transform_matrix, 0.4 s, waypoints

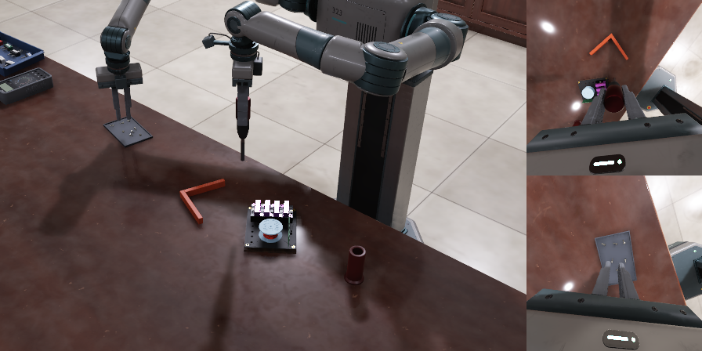R 532 -541 67, -4 -6 -100, -83 56 0, 18. L 553 -43 277, 0 0 -100, -79 -61 0, 38. Base. Camera 1709 943 1217, -63 -50 -60, -63 77 2
right matrix: -0.563 -0.825 -0.040 0.532 -0.823 0.564 -0.062 -0.541 0.074 -0.002 -0.997 0.067; gripper: 0.018
left matrix: 0.608 -0.794 -0.001 0.553 -0.794 -0.608 -0.001 -0.043 0.000 0.002 -1.000 0.277; gripper: 0.038
base: 0.000 0.000 0.000

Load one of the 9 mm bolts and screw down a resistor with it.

right matrix: -0.623 -0.777 -0.089 0.529 -0.769 0.630 -0.107 -0.556 0.139 0.002 -0.990 0.033
left matrix: 0.608 -0.794 -0.002 0.552 -0.794 -0.608 0.000 -0.043 -0.001 0.001 -1.000 0.278; gripper: 0.028
